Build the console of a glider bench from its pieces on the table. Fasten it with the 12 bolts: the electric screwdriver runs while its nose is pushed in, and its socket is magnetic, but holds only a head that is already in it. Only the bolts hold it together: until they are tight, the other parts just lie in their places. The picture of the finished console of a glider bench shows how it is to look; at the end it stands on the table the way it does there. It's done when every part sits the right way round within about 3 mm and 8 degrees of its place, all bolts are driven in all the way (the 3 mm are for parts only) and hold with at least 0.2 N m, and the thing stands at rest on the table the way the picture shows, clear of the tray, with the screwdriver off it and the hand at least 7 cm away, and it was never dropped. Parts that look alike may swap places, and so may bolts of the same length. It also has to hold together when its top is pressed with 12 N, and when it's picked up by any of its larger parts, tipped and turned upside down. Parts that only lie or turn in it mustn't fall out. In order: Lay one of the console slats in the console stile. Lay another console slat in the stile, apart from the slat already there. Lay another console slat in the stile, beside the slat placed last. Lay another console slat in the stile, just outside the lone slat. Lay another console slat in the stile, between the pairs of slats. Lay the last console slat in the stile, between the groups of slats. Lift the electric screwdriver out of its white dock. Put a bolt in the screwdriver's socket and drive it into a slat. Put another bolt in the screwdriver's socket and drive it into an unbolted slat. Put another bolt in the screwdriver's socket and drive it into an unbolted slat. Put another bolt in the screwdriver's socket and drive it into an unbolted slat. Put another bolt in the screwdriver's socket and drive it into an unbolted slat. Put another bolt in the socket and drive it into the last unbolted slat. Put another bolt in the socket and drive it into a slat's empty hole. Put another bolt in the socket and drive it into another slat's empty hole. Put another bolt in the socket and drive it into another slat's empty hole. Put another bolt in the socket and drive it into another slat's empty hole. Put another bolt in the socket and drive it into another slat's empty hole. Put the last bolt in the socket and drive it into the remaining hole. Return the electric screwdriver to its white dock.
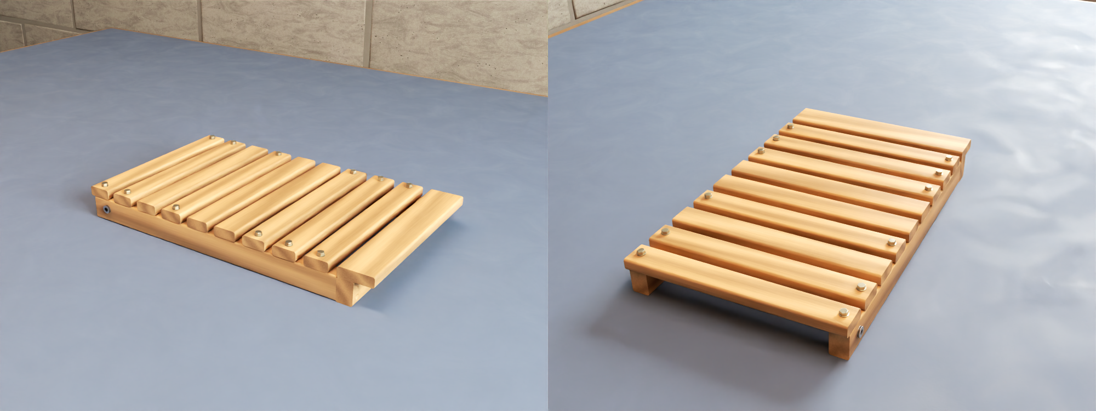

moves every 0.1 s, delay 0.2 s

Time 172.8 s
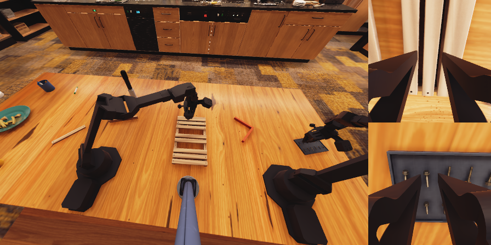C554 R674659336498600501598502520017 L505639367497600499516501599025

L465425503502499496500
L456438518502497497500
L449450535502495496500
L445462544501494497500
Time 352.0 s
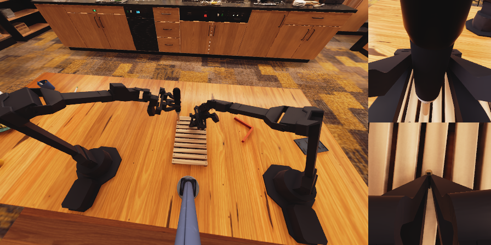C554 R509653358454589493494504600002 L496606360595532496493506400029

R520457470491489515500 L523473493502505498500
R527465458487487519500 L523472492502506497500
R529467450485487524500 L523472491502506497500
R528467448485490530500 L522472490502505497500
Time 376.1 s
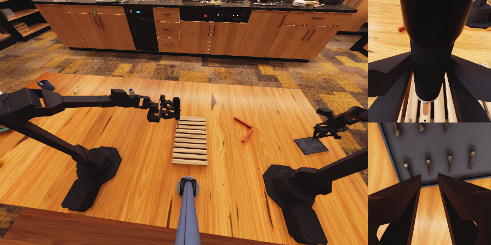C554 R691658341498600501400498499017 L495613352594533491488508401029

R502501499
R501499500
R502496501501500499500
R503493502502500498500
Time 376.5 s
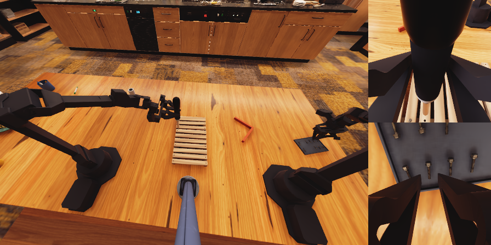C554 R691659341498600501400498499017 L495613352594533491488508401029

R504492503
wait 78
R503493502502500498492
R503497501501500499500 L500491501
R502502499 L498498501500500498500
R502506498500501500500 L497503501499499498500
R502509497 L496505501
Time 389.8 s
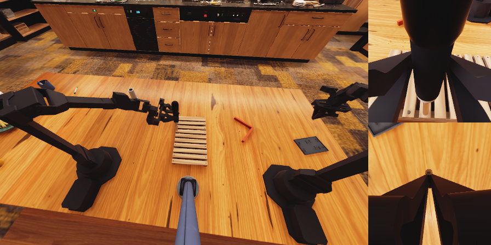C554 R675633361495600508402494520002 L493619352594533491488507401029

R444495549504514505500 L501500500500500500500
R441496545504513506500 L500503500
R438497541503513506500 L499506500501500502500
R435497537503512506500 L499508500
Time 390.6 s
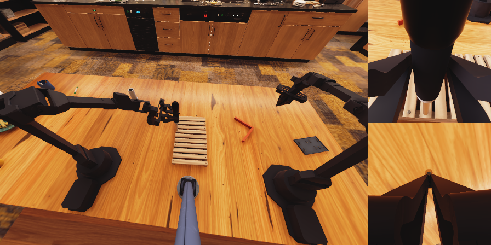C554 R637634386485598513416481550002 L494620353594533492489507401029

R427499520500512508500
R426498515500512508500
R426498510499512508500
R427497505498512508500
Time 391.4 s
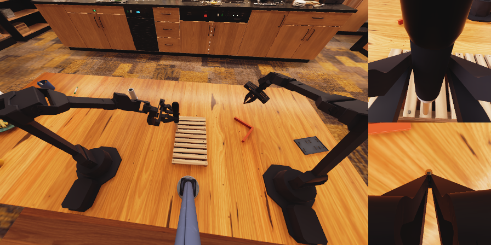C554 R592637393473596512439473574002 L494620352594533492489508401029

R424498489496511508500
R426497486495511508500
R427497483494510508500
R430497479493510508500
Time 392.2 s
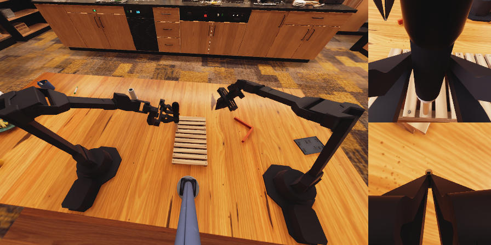C554 R547640381462592505465481592002 L494621352594533492489508401029

R437496465491510506500 L496508502
R437496463491510506500
R438496461491509506500
R442497461491509505500
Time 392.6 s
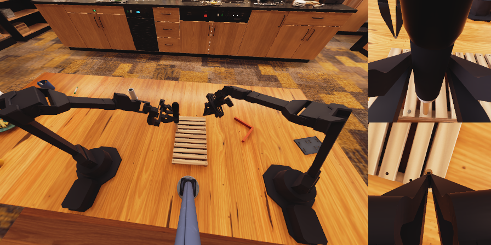C554 R528642370457590499477490597002 L494621352594534492489508401029

R451500464492508504500
R467508471494505503500 L497508501
R482515480497503502500
R493517489
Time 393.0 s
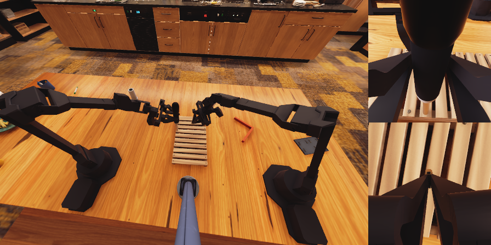C554 R511644357454589493487501599002 L494621352594534492489508401029

R498515494
R499509496 L496508501
R498505497
R497502497 L497508501
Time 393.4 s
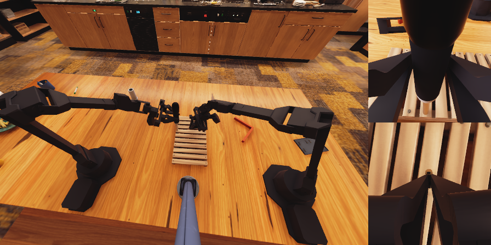C554 R509650353454588492489503599002 L494621352594534492489508401029

R497501498
L497508501
R498499498 L497508501
hold
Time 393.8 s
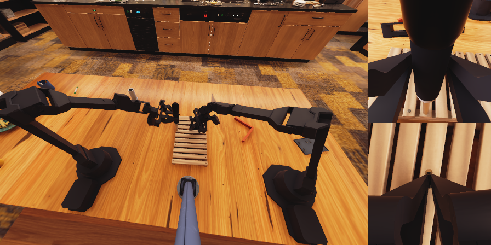C554 R509652352454588492489503599002 L494621352594534492489508401029

R497498498 L497508501
hold
R497498499 L497508501
hold
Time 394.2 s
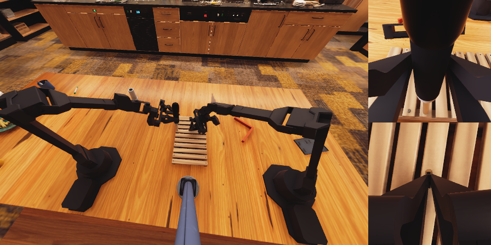C554 R509652351454588492489503599002 L494622352594534492489508401029

R498499500
L497508501
hold
R499498500
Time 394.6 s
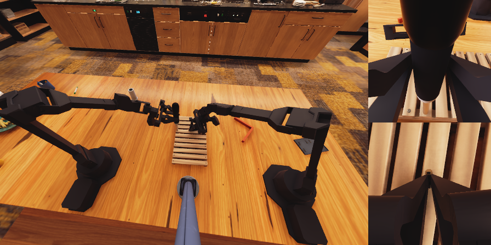C554 R509653351454588492489503599002 L494622353594534492489508401029

R500499499500500500500
R501501499
R502502499 L497507500
hold
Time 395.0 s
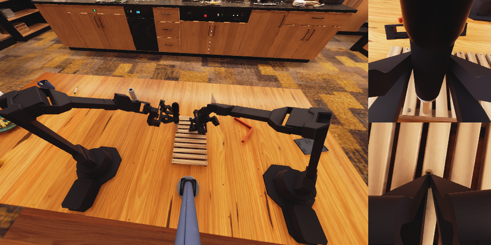C554 R509653351454588492489503599002 L494622353594534493490507401029

hold
hold
hold
hold
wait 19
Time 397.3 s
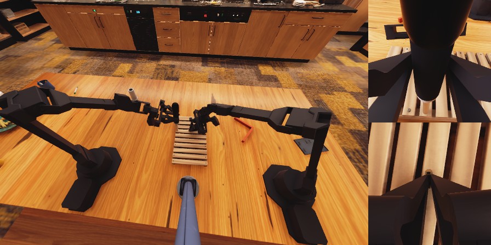C554 R509653351453588492489504599002 L494622353594534492489507401029

hold
hold
hold
hold
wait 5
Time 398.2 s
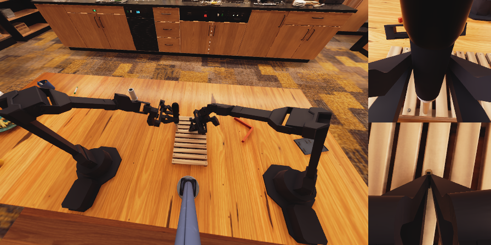C554 R509653351453588492489503599002 L494622353594534492489507401029

L497506500
L499492501501500499500
L501472503502500497500
L501459503503500496500
L501453503
L501446503
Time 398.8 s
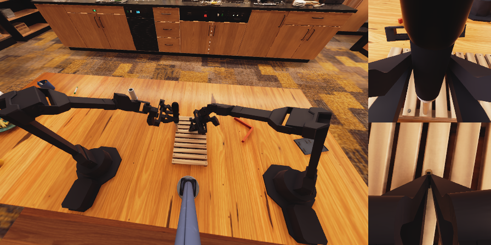C554 R509653351453588492489503599002 L493621353594534492489507401029

L501449503
L503454502
R502501499 L506455500504501496500
R500487501501499501500 L511460498503502496500
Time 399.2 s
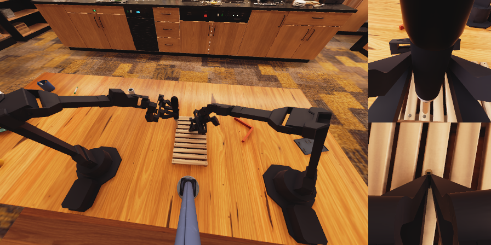C554 R509653351453588492489503599002 L494612353594534492489506401029

R496468504503499503500 L516467497502504497500
R501458499501498505500 L519469496502505497500
R507454491498496508500 L521471496502505497500
R517454479493493513500 L522473495502505498500
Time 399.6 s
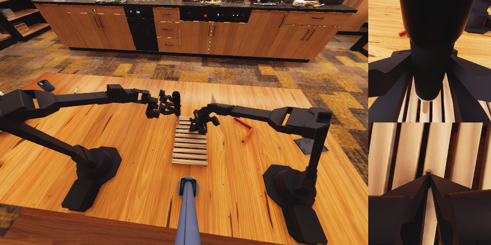C554 R509653351454588491489504599002 L496605352594534490487506401029

R528463466488490516500 L523472495502505497500
R533467457484489522500 L523472494502505497500
R532466454483489527500 L523473494502504497500
R529465458484493532500 L523474493502504497500
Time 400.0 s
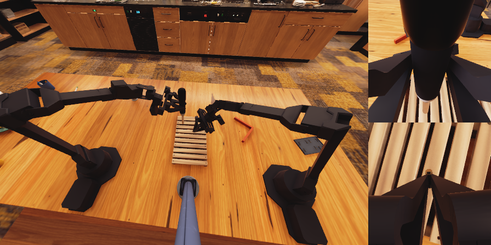C554 R515644343447582478478512597002 L502601351593534485483506402029

R527465465486498535500 L524474492502504497500
R525466475490504537500 L524474492502504497500
R524467484493510538500 L523473492501504497500
R523468494497516536500 L522473491502504497500
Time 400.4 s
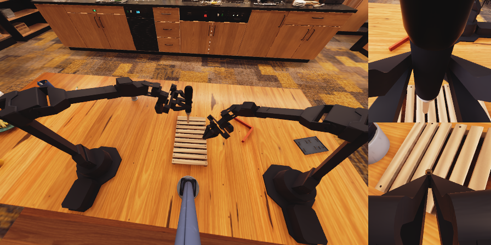C554 R525638330427556460463518591002 L509597349592534481478506403029

R523468502501520533500 L522473491502504497500
R522468508504521528500 L522473490502504497500
R520466512505520522500 L522473489501504497500
R513466513505515515500 L522473489501504497500
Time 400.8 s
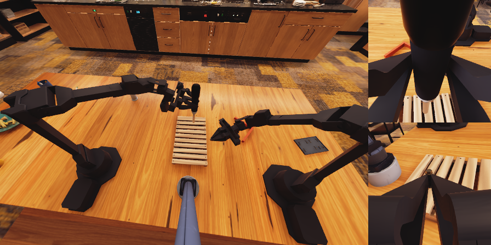C554 R533631327407524471472508596002 L516593346591534478475506404029

R505466513 L521473488502504497500
R499469511 L521473487502504497500
R496474509503501503500 L521474486502504497500
R496478508 L521474486
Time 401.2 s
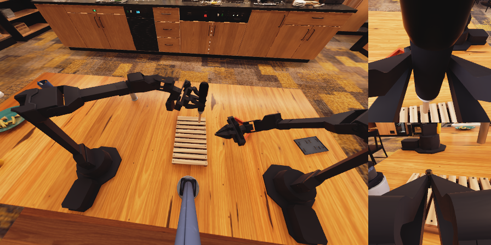C554 R537624331402511486486502599002 L522589343590535475471506405029

R497482506 L520474486502503496500
R498484505 L520474486502503496500
R498484504 L519474486502503496500
L519475485501503496500
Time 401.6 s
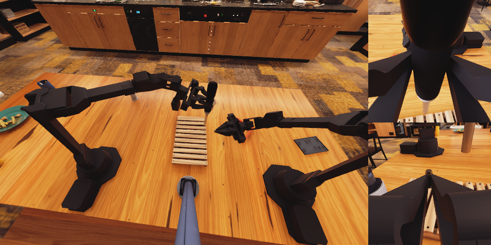C554 R536620332401510486486502599002 L528586339589535472468506406029

L519475485501503496500
R499489502502500502500 L518477485
R499492501 L516479486
R499493501501500502500 L512482489
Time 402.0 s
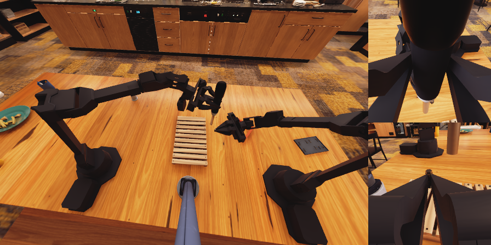C554 R536619333401510486486502599002 L534583335589535469465507407029

L508485493501501496500
L505486497
hold
L499480499
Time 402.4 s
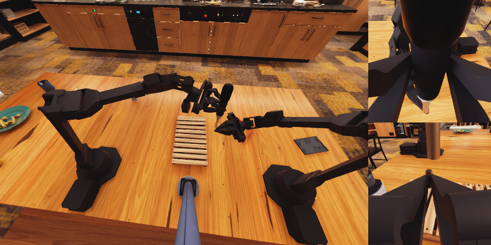C554 R536619333401510486486502599002 L538583331588535468463507407029

L497475499501500495500
L496474499
hold
L496473499
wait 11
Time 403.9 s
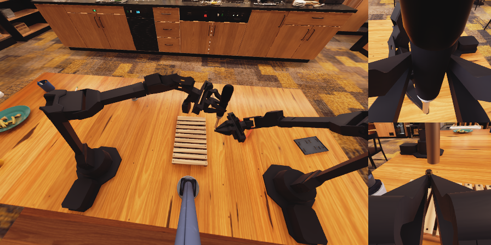C554 R536619333401510486486502599002 L538584331588536467463507407029

hold
hold
hold
hold
L496474499
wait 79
R500493501
R500490503502500502500
R500486504503501502500
R501483505
R500481505
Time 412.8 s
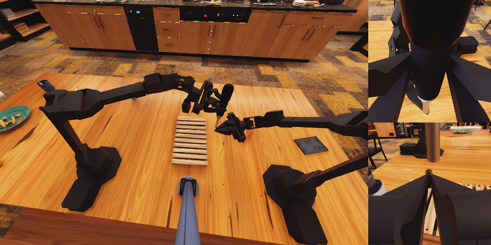C554 R536619333401510486486502599002 L538583331588535467463507407029

R500482505
R500484505 L496477499
R499481504504500503500 L496480499501500496500
R498477504504500505500 L496484499501500497500
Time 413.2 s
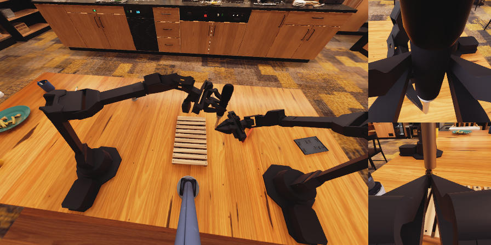C554 R536617334401510487487502599002 L538583331588535467463507407029

R498472503504500506500 L496488499502500498500
R497468503505500508500 L496492499502500499500
R497468502 L496493499
R497469502
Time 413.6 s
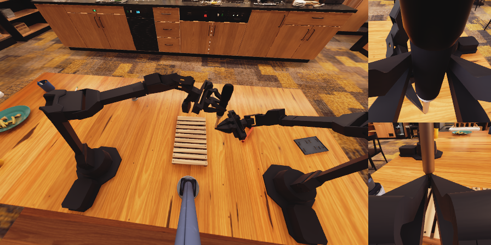C554 R536616334401509486487502599002 L538583332588535468463507407029

R497470502505500507500
R497473501
hold
L497493498
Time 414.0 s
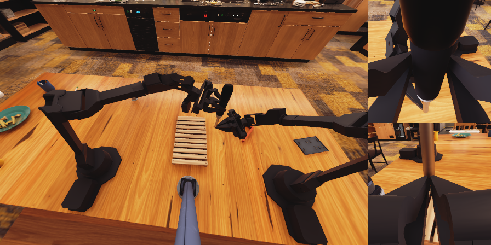C554 R535615334401508486486502599000 L538583332588536468463507407029

R498482500504500504500 L497489499501500498500
R499489500502500502500 L498486499501500497500
R500491500 L498485499
L498485499501500497500
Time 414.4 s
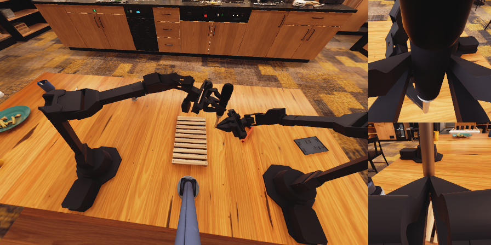C554 R535614334401508486486502599000 L538583332588535468463507407029

hold
hold
hold
hold
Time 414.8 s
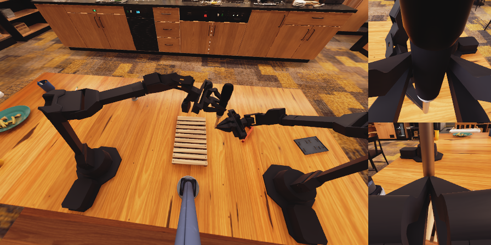C554 R535615334401508486486502599000 L538583332588535468463507407029

hold
hold
hold
hold
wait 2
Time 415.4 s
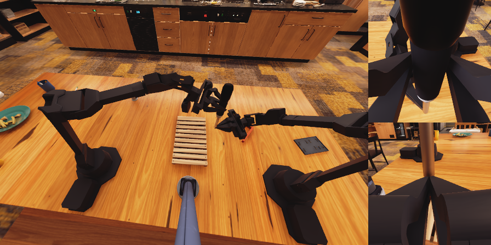C554 R535615334401508486486502599000 L538583332588535468463507407029

hold
hold
hold
hold
